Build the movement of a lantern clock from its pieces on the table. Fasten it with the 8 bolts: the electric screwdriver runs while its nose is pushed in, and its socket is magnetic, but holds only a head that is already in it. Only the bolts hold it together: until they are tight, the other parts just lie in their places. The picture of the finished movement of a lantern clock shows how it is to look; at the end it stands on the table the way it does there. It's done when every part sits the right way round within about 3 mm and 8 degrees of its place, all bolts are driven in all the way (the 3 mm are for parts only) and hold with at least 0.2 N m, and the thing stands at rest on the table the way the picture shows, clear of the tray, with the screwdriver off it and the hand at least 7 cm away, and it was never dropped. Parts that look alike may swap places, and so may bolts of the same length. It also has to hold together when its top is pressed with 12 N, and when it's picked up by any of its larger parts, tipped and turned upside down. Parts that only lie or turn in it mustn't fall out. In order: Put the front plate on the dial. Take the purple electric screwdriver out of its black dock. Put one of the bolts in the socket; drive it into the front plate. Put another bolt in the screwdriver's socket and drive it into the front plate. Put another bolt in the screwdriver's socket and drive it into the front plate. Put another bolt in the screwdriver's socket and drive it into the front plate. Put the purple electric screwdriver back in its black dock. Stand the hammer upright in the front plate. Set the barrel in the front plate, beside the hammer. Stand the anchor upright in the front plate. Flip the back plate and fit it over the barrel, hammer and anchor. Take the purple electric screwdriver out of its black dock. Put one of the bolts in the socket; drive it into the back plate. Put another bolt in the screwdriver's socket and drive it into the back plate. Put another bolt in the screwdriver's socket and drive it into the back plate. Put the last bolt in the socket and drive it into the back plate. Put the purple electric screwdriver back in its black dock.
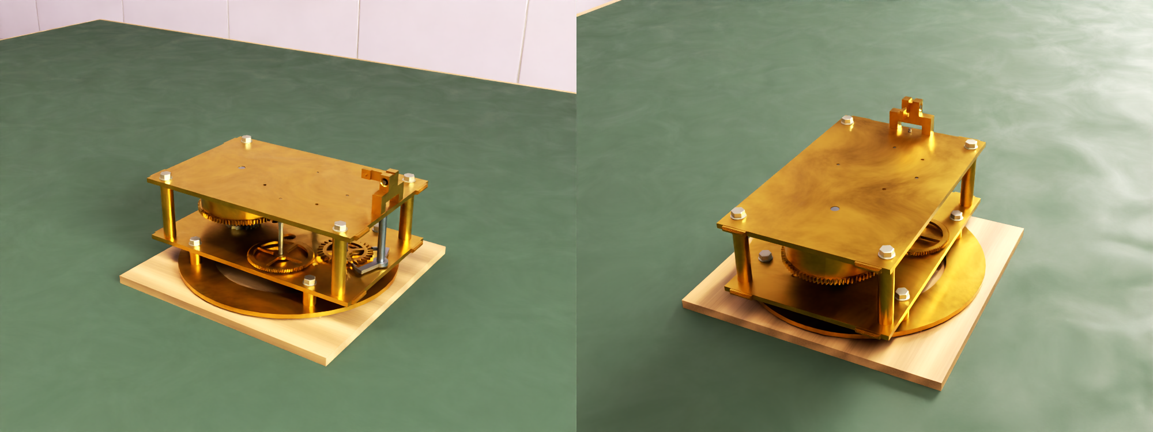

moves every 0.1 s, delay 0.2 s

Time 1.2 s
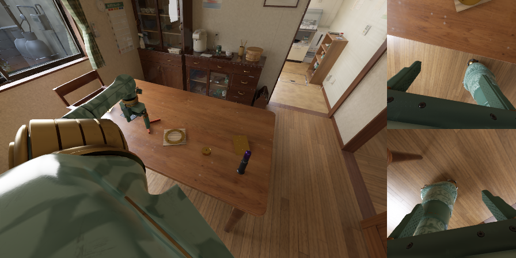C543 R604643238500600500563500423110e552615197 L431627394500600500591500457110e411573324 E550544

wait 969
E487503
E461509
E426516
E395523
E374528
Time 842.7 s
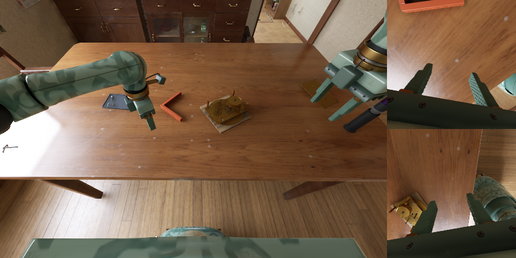C555 R585572319500600500525500403056e631539265 L459609338500600499548499412070e400551297 E500555

hold
hold
hold
hold
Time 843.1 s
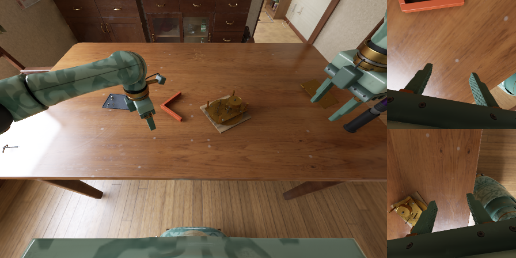C555 R585572319500600500525500403056e631539265 L459609338500600499548499412070e400551297 E500555

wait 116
L498500499500500500466
L492500499500500501500
L484501498499501503500
L471502496498502506500
L460503495498502508500
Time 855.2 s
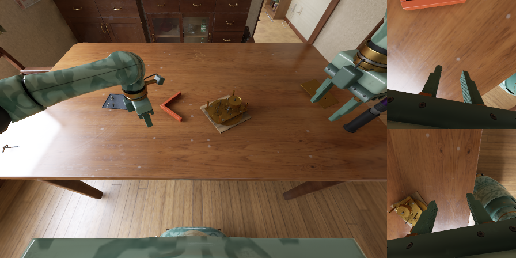C555 R585572319500600500525500403056e631539265 L457609338499600499548500412036e399551296 E500555

L452504494497502509500
L449505493497503510500
L447505493497503510500
L447505492496502510500
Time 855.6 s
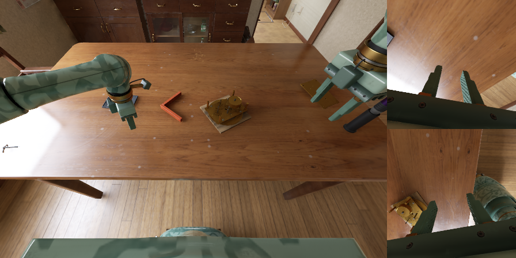C555 R585572319500600500525500403056e631539265 L437611336486599496544503410036e391549291 E500555

L446505492496502510500
L446504493497503510500
L447504493497503511500
L448505492496502511500
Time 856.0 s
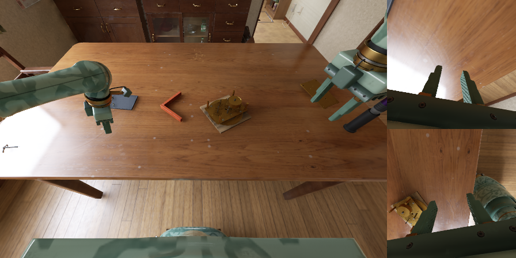C555 R585572319500600500525500403056e631539265 L417613333473596492541504409036e385548285 E500555

L448505494496502510500
L448504495496503510500
L450502494496503510500
L452501493497502509500
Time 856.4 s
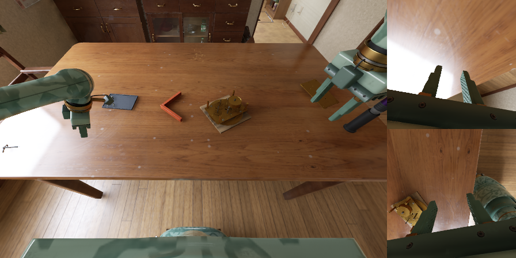C555 R585572319500600500525500403056e631539265 L394615331459591488537504407036e379548279 E500555

L451502494497502509500
L449503494496502510500
L449504493496502510500
L449504492496502510500
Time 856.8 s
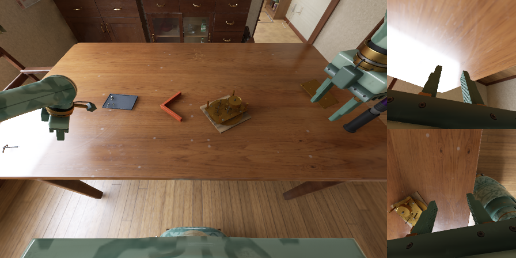C555 R585572319500600500525500403056e631539265 L373617329447584485533504406036e375548274 E500555

L448503492496502510500
L447502494496503510500
L448503494496503510500
L450502494496502510500
